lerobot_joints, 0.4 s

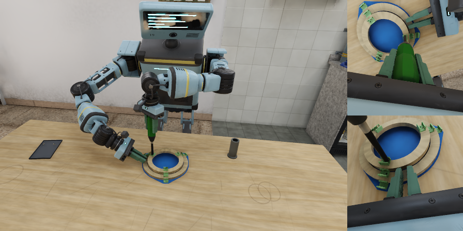R joints 94 38 -88 82 -49 43 -78, 546 -67 27, 0 84 -54, 100 0 0, 10. L joints 122 6 -89 79 94 -92 37, 516 -30 177, -1 0 -100, -59 -81 1, 34. Torso joints 381. Base. Camera 1271 146 656, -88 -9 -47, -12 99 2
{"right_j1.pos": 93.6, "right_j2.pos": 38.2, "right_j3.pos": -87.9, "right_j4.pos": 81.9, "right_j5.pos": -49.1, "right_j6.pos": 43.0, "right_j7.pos": -78.3, "right_grip.pos": 9, "left_j1.pos": 122.4, "left_j2.pos": 5.8, "left_j3.pos": -88.9, "left_j4.pos": 79.3, "left_j5.pos": 93.7, "left_j6.pos": -92.2, "left_j7.pos": 37.3, "left_grip.pos": 31, "t1.pos": 381.1, "forward.pos": 0.0, "left.pos": 0.0, "turn_left.pos": 0.0}

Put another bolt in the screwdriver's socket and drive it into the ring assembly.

{"right_j1.pos": 93.6, "right_j2.pos": 38.1, "right_j3.pos": -88.1, "right_j4.pos": 81.8, "right_j5.pos": -49.3, "right_j6.pos": 43.1, "right_j7.pos": -78.1, "right_grip.pos": 9, "left_j1.pos": 122.3, "left_j2.pos": 6.2, "left_j3.pos": -88.8, "left_j4.pos": 79.7, "left_j5.pos": 93.6, "left_j6.pos": -92.1, "left_j7.pos": 37.2, "left_grip.pos": 0, "t1.pos": 381.0, "forward.pos": -0.1, "left.pos": -0.1, "turn_left.pos": 0.0}
